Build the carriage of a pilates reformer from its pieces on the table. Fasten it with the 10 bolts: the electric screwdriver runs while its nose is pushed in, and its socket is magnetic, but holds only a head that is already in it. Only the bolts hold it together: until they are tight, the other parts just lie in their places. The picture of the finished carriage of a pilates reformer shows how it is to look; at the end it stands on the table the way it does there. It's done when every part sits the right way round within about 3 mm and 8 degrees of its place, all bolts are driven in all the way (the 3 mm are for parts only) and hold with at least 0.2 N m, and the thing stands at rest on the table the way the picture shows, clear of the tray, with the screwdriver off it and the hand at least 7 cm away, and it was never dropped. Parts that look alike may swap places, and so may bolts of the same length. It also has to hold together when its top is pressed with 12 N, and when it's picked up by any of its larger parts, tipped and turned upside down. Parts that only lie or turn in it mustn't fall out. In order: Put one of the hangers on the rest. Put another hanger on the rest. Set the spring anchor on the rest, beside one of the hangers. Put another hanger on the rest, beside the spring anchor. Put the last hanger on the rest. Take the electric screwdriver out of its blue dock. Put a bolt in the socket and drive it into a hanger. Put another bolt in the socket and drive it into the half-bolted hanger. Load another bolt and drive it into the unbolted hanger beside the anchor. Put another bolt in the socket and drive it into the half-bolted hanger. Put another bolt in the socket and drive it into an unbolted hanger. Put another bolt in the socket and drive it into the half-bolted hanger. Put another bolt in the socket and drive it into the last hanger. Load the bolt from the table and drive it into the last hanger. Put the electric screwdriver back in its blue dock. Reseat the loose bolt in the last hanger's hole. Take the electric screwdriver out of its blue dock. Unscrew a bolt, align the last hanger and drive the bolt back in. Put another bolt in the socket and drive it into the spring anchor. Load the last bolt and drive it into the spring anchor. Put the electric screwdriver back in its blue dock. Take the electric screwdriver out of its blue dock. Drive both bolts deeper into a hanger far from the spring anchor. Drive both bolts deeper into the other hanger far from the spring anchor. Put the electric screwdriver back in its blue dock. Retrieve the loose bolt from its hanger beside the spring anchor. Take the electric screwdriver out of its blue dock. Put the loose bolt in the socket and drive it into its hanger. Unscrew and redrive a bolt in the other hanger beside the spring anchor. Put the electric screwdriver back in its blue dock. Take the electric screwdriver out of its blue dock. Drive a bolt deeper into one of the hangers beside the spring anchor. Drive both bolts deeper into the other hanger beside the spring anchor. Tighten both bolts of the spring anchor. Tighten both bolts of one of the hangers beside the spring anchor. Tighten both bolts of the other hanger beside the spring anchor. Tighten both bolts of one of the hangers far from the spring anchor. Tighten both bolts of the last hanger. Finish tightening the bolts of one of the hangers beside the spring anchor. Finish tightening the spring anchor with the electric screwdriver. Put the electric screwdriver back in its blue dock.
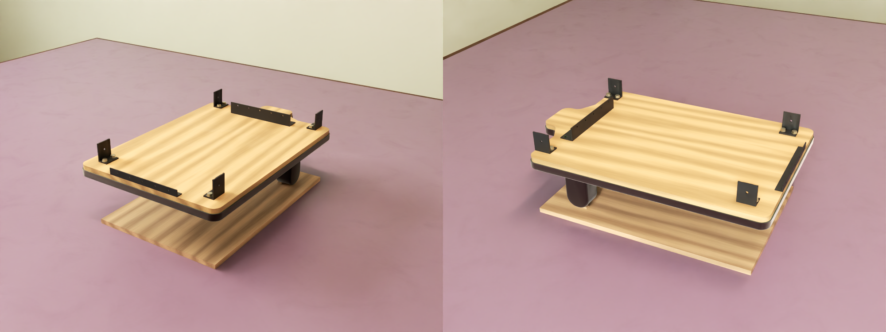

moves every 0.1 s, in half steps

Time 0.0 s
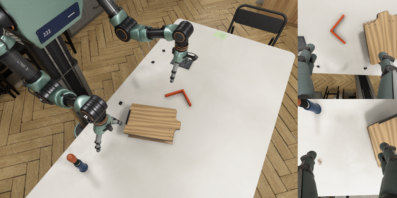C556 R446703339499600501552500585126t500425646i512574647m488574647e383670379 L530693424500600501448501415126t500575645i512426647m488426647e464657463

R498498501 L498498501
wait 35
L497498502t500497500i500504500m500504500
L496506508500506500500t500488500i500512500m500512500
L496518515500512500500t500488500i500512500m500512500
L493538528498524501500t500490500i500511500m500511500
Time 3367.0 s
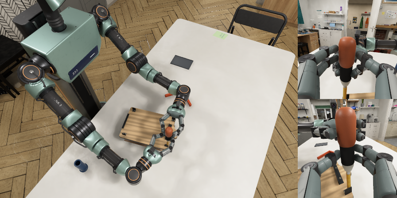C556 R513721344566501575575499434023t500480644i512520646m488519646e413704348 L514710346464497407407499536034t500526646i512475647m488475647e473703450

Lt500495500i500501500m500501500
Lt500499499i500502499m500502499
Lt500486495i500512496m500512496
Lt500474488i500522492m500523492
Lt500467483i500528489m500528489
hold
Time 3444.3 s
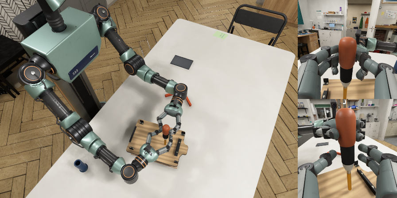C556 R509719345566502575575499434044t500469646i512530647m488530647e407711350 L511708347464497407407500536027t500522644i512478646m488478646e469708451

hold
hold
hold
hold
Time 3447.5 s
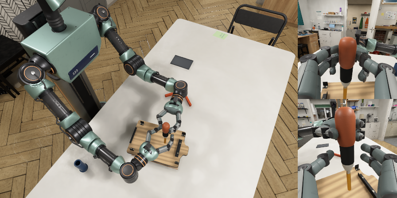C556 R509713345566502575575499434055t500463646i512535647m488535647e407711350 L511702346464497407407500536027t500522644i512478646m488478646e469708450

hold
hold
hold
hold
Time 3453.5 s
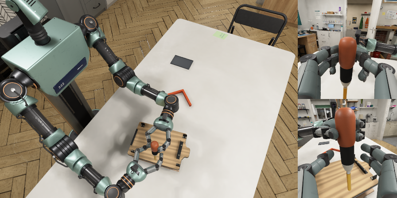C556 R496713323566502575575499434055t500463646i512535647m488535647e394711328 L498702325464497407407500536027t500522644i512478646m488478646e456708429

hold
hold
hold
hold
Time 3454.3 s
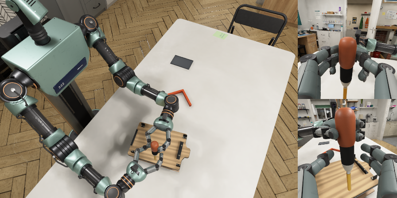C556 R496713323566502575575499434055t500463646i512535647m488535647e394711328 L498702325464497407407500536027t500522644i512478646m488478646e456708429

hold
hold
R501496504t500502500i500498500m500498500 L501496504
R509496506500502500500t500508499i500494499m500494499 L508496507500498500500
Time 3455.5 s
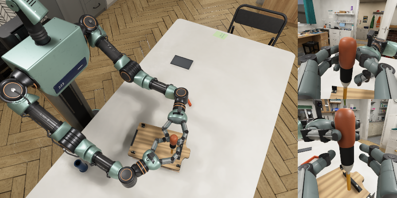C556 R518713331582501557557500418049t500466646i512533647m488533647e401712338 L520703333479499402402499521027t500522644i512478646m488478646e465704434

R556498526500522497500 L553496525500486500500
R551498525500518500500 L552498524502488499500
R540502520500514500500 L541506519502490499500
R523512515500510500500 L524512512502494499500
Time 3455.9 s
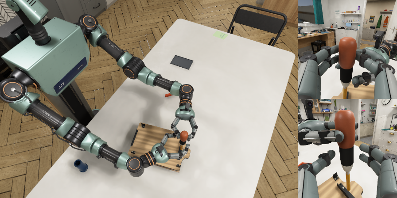C556 R529714336588500547547500412050t500466646i512533647m488533647e406711345 L530704337487499401401500513027t500522644i512478646m488478646e469699437

R509522508500508500500 L508520504501496502500
R500526503 L500522503
R494522499t500505500i500495500m500495500 L497520502
R494514499 L496514501
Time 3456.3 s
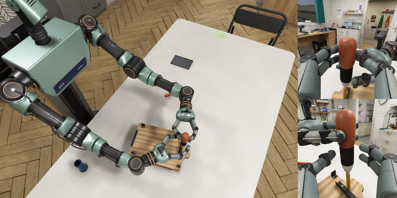C556 R529719336590500544544500410046t500468646i512531647m488531647e406711346 L531709337488500401401499512027t500522644i512478646m488478646e471698437

R496508501t500505500i500495500m500495500 L496506501
Rt500506500i500495500m500495500
Rt500506500i500495500m500495500
Rt500506500i500495500m500495500
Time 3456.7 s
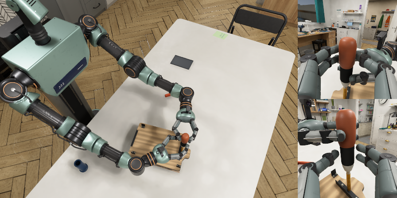C556 R529720336590500544544500410033t500475646i512525647m488525647e406711346 L531710337488500401401499512027t500522644i512478646m488478646e471697436

Rt500506500i500495500m500495500
Rt500506500i500495500m500495500
Rt500503500i500495500m500495500
Rt500505498i500496499m500497499
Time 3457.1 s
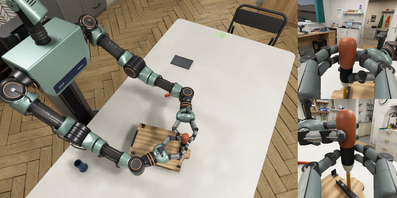C556 R529720336590500544544500410026t500478646i512521647m488521647e406711346 L531710337488500401401499512027t500522644i512478646m488478646e471697436

Rt500518492i500487495m500487495
Rt500530485i500478491m500478491
Rt500534481i500474488m500474489 L492496503
R494496502t500533482 Li500525490
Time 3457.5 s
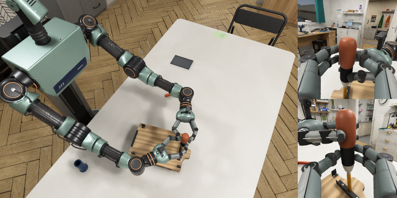C556 R529720336590500544544500410023t500480645i512520646m488520646e406711346 L531710337488500401401499512027t500522644i512478646m488478646e471697436

R491496502i500474489 L489496506
R488496504 L485496506
R484496505 L482496506
R484496505 L482494506
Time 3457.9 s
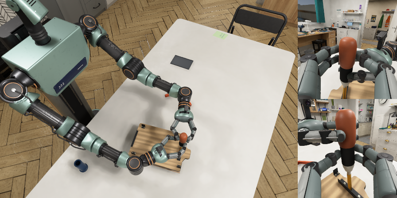C556 R527720336590500544544499410023t500481645i512520646m488520646e404713347 L529710338488500401401499512027t500522645i512478646m488478646e469701437

R482498506m500474489 L482494506
R482498506 L482496506
R479498505 L480496507
R480496507503498500500m500473488 L482494509t500468484
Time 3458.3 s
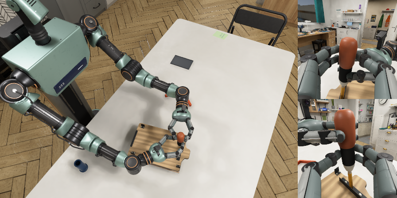C556 R525720337590500544544499410023t500481645i512520646m488521647e402716348 L526710338488500401401500512027t500522645i512479645m488478646e465706438

R480496507 L482494509m500527489
R479498505 L482496509i500524491
R479498505t500532483 L482496506
R479498505 L483496507
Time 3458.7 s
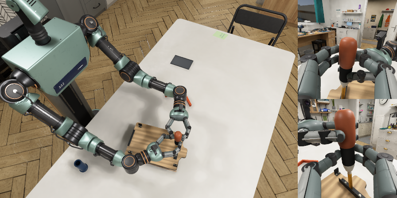C556 R522720338590499544544500410023t500481645i512520646m488521646e399719349 L523710339488500401401500512027t500522645i512479646m488478646e463710440

R484496505 L486496508
R488498504 L489496506
R491498502
L495496504
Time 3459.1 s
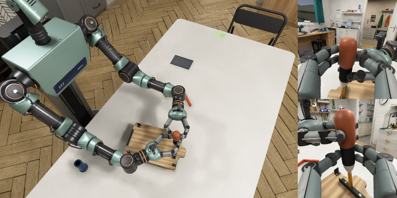C556 R521720339590499544544500410023t500481645i512520646m488521646e398720350 L522710340488500401401500512027t500522645i512479646m488478646e461712440

hold
hold
hold
hold
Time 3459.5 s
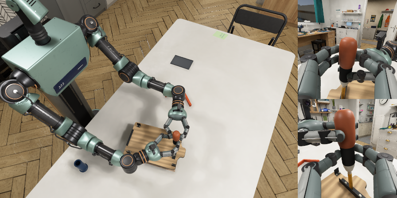C556 R521720339590499544544500410023t500481645i512520646m488521646e397720350 L522710340488500401401500512027t500522645i512479646m488478646e461712440

hold
hold
hold
hold
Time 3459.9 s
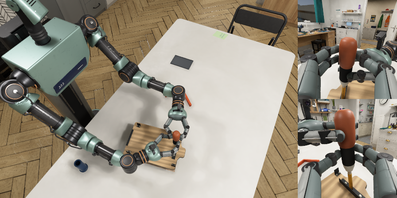C556 R521720339590499544544500410023t500481645i512520646m488521646e397720350 L522710340488500401401499512027t500522645i512479646m488478646e461712440

hold
hold
R496496501500500500500
hold
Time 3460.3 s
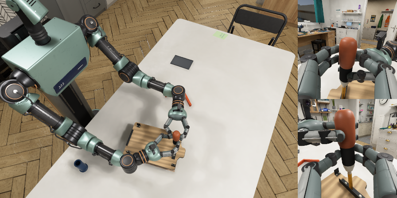C556 R520720339590500544544500410023t500481645i512520646m488521646e397720350 L522710340488500401401499512027t500522645i512479646m488478646e461712440

hold
hold
hold
hold
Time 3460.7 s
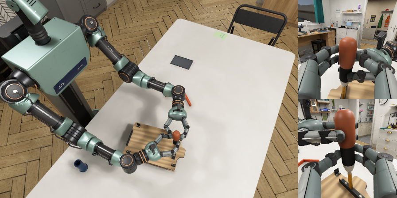C556 R520720339590500544544500410023t500481645i512520646m488521646e397720350 L522710340488500401401499512027t500522645i512479646m488478646e461712440

hold
hold
hold
hold
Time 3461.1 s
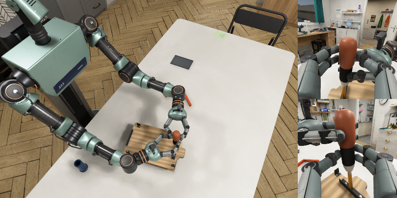C556 R520720339590500544544500410023t500481645i512520646m488521646e397720350 L522710340488500401401499512027t500522644i512479646m488478646e461712440

hold
hold
Rt500531484
hold
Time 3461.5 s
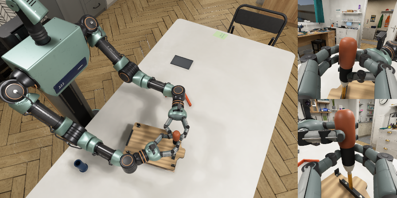C556 R520720339590500544544500410023t500481645i512520646m488521646e397720350 L522710340488500401401499512027t500522644i512479646m488478646e461712440

hold
hold
hold
hold
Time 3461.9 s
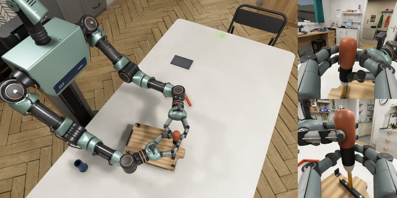C556 R520720339590500544544500410023t500481645i512520646m488521646e397720350 L522710340488500401401499512027t500522644i512479646m488478646e461712440

hold
hold
hold
hold
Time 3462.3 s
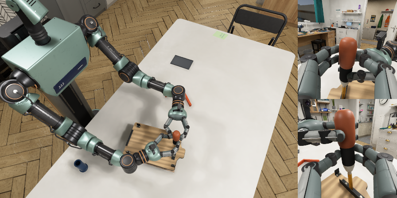C556 R520720339590500544544500410023t500481645i512520646m488521646e397720350 L522710340488500401401499512027t500522644i512479646m488478646e461712440

hold
hold
hold
hold
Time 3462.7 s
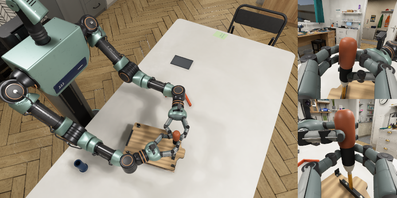C556 R520720339590500544544500410023t500481645i512520646m488521646e397720350 L522710340488500401401499512027t500522644i512479646m488478646e461712440

hold
Rm500472487
hold
hold
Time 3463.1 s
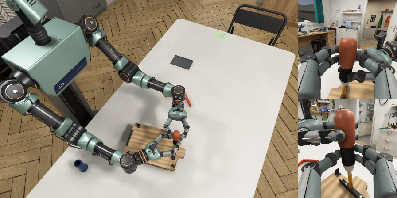C556 R520720339590500544544500410023t500481645i512520646m488521646e397720350 L522710340488500401401499512027t500522644i512479646m488478646e461712440

hold
hold
hold
hold
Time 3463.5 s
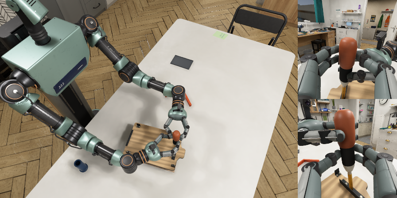C556 R520720339590500544544500410023t500481645i512520646m488521646e397720350 L522710340488500401401499512027t500522644i512479646m488478646e461712440

hold
hold
hold
hold
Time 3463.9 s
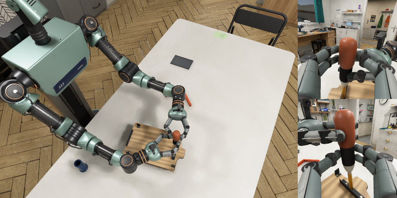C556 R520720339590500544544500410023t500481645i512520646m488521646e397720350 L522710340488500401401499512027t500522644i512479646m488478646e461712440

hold
hold
hold
hold
